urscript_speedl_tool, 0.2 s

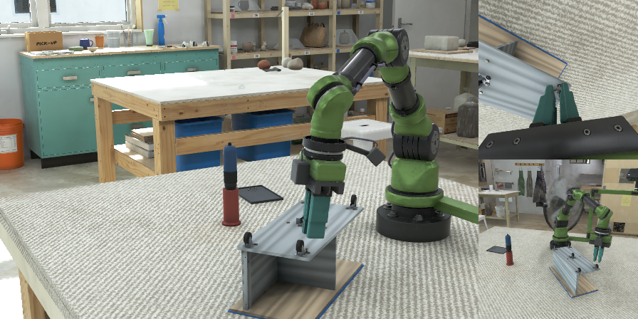R 117 374 1075, -11 99 -1, 23 2 -97, 12. Camera 540, 0 23 97, 100 2 0

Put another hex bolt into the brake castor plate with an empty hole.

speedl(in_tool([-0.003, -0.061, -0.043, 0.07, 0.07, 0.21]), a=5)
rq_move(222)
